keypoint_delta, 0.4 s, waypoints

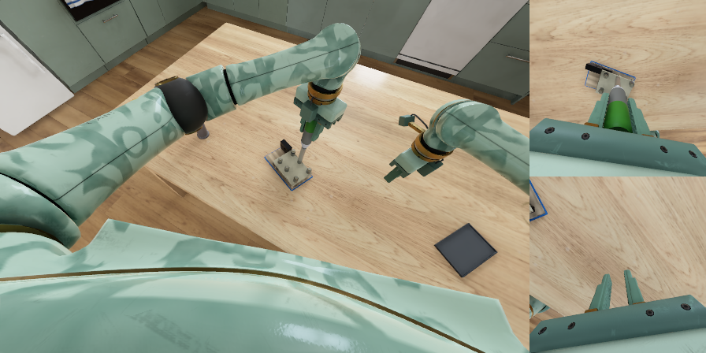R 366 478 250, 0 100 0, 87 0 50, 23. L 123 408 348, -1 100 0, 67 1 -75, 32. Base. Camera 601, 0 89 46, 100 0 0

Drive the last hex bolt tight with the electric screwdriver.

R500500501 L499488502480500522521500476 B500500500
